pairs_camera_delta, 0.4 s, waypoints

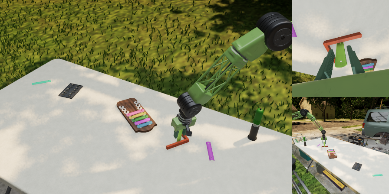R 170 196 1534, -10 67 73, -90 26 -36, 37. Base. Camera 1123, 1 -81 -59

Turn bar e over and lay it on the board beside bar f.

position x=+0 y=+5 z=+6 rotation rx=-23.8 ry=+6.7 rz=-9.4 | base forward=+0 left=+0 turn_left=+0.0
